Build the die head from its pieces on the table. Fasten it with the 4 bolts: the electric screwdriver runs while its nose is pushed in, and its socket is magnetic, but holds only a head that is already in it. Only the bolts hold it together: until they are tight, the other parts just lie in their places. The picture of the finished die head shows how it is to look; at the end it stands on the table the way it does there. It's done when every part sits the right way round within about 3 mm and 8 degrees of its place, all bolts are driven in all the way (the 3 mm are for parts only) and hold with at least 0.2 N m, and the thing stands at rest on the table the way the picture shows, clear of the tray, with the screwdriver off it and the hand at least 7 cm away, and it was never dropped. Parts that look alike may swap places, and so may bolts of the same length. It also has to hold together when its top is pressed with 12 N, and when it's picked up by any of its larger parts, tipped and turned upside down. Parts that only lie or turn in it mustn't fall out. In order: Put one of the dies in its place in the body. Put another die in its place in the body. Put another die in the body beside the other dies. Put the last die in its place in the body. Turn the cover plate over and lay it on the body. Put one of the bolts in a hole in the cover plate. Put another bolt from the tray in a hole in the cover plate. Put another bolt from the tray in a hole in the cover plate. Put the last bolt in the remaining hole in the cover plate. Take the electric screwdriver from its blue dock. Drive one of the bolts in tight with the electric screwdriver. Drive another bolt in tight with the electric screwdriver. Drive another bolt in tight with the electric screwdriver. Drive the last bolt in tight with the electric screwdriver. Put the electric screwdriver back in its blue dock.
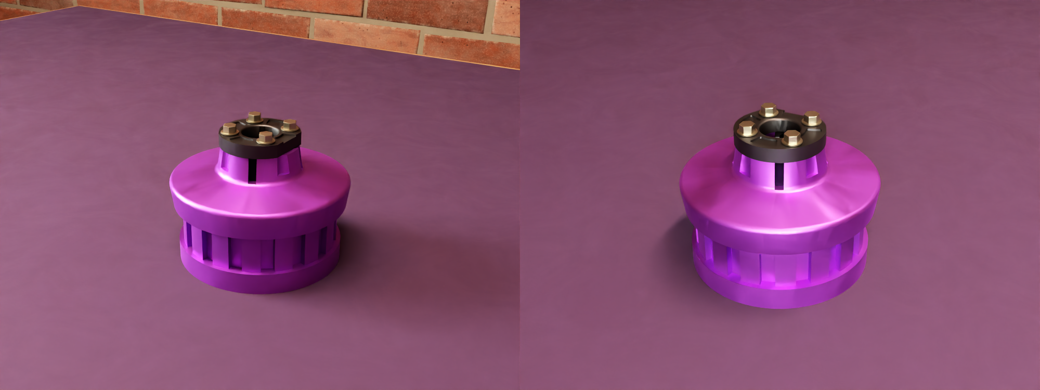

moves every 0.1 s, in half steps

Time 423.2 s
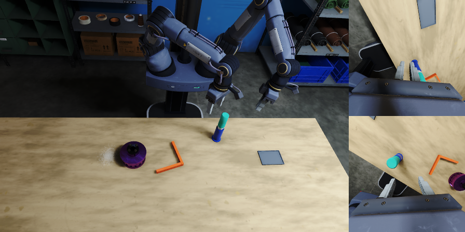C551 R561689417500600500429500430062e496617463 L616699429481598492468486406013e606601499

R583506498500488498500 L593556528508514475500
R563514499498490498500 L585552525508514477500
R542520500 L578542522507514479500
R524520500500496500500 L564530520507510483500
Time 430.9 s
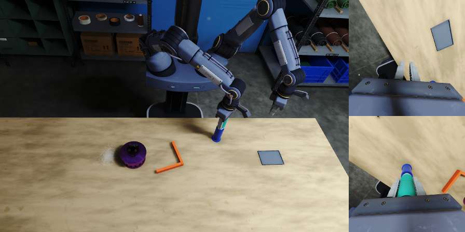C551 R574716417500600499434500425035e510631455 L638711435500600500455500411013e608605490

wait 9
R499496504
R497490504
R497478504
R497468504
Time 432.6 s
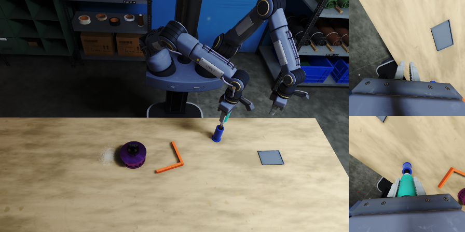C551 R574703417501600499434500425035e508627457 L638711435500600500455500411013e608605490

R494408497
R484412498
R468424495
R451444492
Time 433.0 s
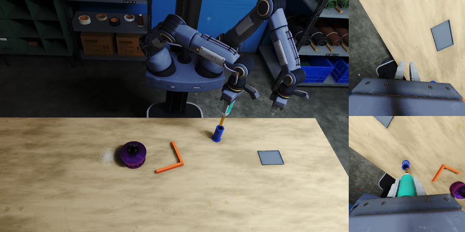C551 R571686416501600499434500425035e506622461 L638711435500600500455500411013e608605490

R427468485
R408486478
R397494472
R394494468
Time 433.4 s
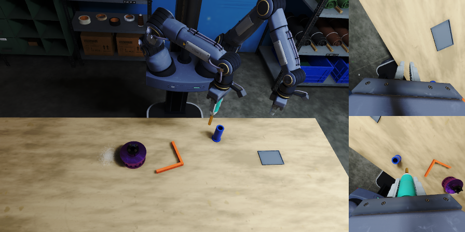C551 R554683411501600499434500425035e494618462 L638711435500600500455500411013e608605490

R394492466
R394494466
R394494468e441498501
R393496470
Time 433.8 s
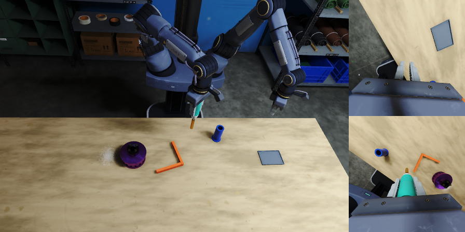C551 R533682404501600499434500425035e481616463 L638711435500600500455500411013e608605490

R395496472
R391494473
R397496472
R398498468
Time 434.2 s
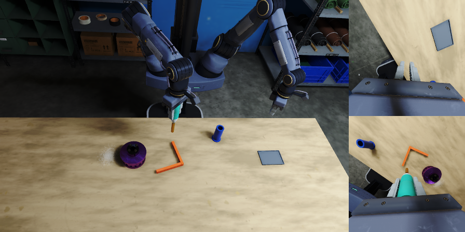C551 R511681398501600499434500425035e470615465 L638711435500600500455500411013e608605490

R398498466
R396496468
R395496470
R397498472
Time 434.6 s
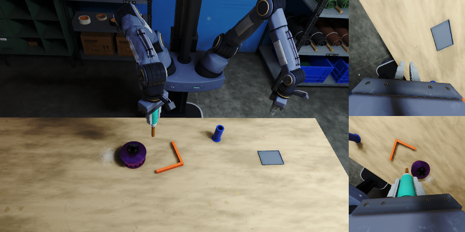C551 R490682391501600500434500425035e463618465 L638711435500600500455500411013e608605490

R413506477
R436514484
R459522492500500502500
R478526499
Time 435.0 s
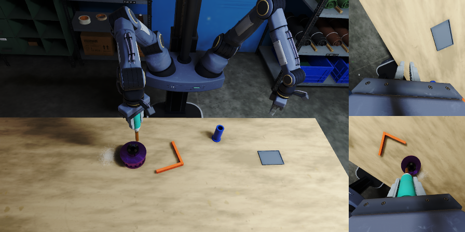C551 R476685387500600500434500425035e459620464 L638711435500600500455500411013e608605490

R491526503
R499520504
R501510504
hold
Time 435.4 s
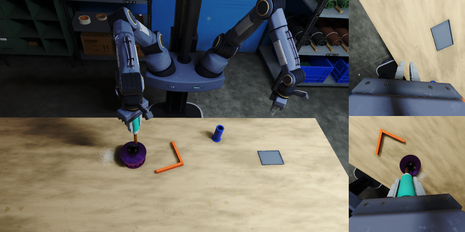C551 R475689387500600500434500425035e458621463 L638711435500600500455500411013e608605490

hold
hold
hold
hold
hold
R500498502
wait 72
R502500502
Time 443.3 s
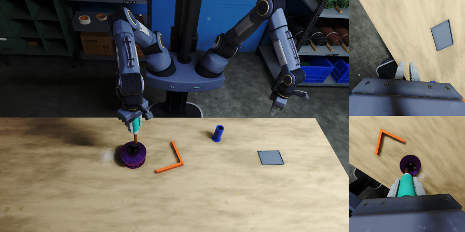C551 R475690387500600500434500425035e458621463 L638711435500600500455500411013e608605490

R502502502
R501504504
R499504504
R500506502
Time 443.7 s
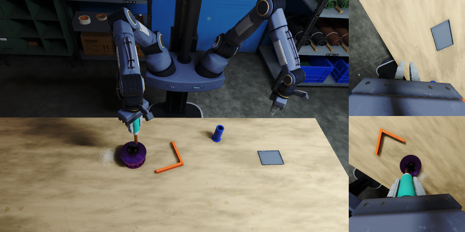C551 R475691387500600500434500425035e458621463 L638711435500600500455500411013e608605490

R500506502
R500506502
R499504504
R499504504
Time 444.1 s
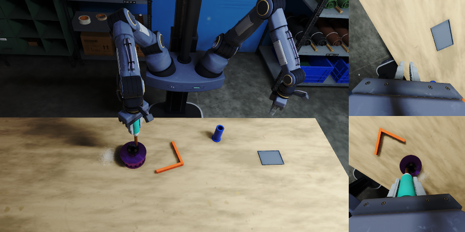C551 R475693387500600500434500425035e458622463 L638711435500600500455500411013e608605490

R500502502
R498502502e493508495
R498504502
hold
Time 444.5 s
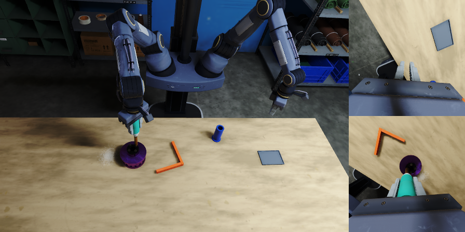C551 R475693387500600499434499425035e457622463 L638711435500600500455500411013e608605490

R500506502
hold
R500506502
R500506502
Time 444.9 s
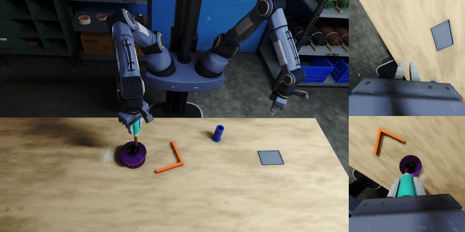C551 R475694387500600499434499425035e457622462 L638711435500600500455500411013e608605490

hold
R499506504
R500502502
hold
R500504502
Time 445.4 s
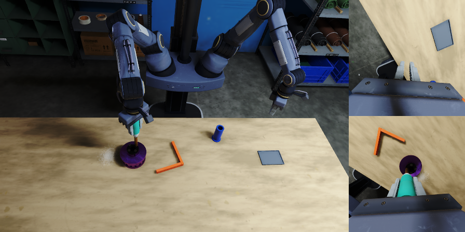C551 R475694387500600500434500425035e457623462 L638711435500600500455500411013e608605490

hold
R500506502
R500506502
R500508502
R500508502
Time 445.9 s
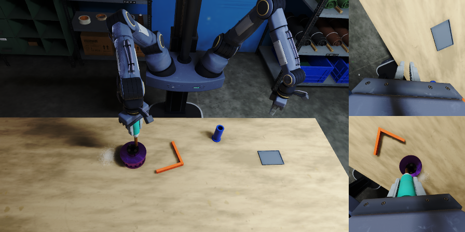C551 R475695387500600500434500425035e457623462 L638711435500600500455500411013e608605490

R500508502
R499508504
hold
R499508504
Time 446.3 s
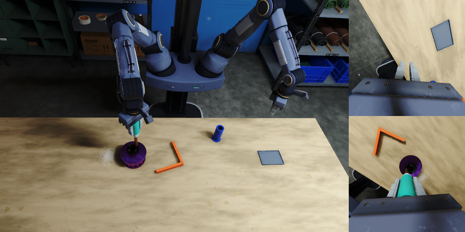C551 R475695387500600499434499425035e456623462 L638711435500600500455500411013e608605490

hold
R500508502
R500508502
R500510502
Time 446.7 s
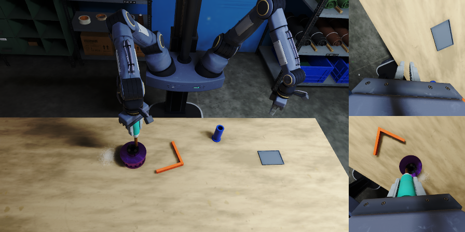C551 R475695387500600499434499425035e457623462 L638711435500600500455500411013e608605490

hold
R501508504
hold
R501508504
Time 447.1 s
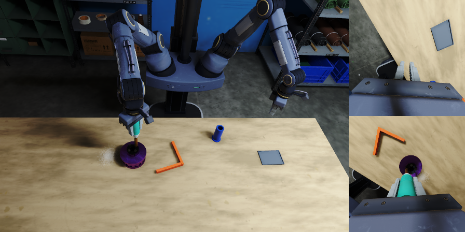C551 R475696387499600499434499425035e457623462 L638711435500600500455500411013e608605490

hold
R499508504
R499508504
R499508506
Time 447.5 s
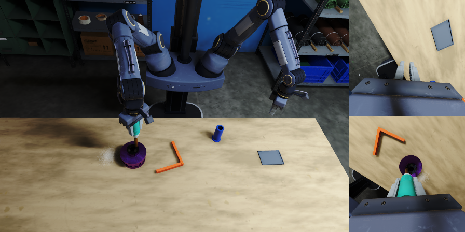C551 R475696387500600499434499425035e456623462 L638711435500600500455500411013e608605490

hold
hold
R499508504
hold
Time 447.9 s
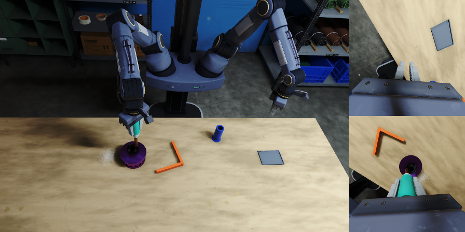C551 R475696387500600499434499425035e456622463 L638711435500600500455500411013e608605490

hold
R499508504
R502508502
hold
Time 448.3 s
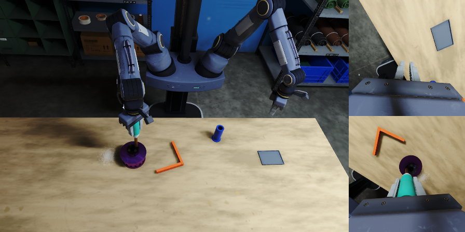C551 R475696387500600499434499425035e456623462 L638711435500600500455500411013e608605490

R500510502
hold
hold
hold
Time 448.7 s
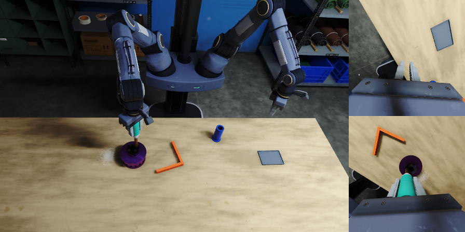C551 R475697387500600499434499425035e456623462 L638711435500600500455500411013e608605490

hold
R500508502
hold
hold
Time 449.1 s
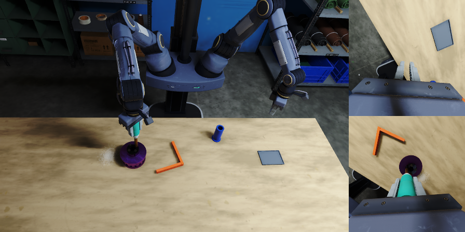C551 R475697387500600500434500425035e456623462 L638711435500600500455500411013e608605490

hold
hold
hold
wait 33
R500504502
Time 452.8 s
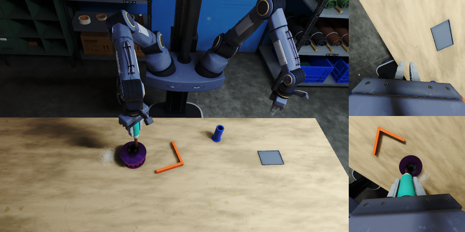C551 R475697387500600500434500425035e456623462 L638711435500600500455500411013e608605490

R499498504
R499488504
R500478502
R500468502
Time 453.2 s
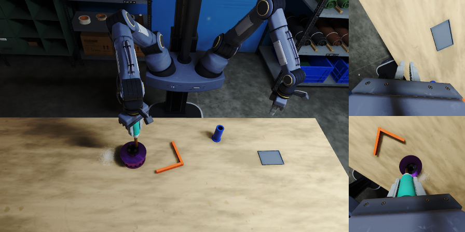C551 R475695387500600500434500425035e457623462 L638711435500600500455500411013e608605490

R498460500
R490466497
R483476489
R478486483
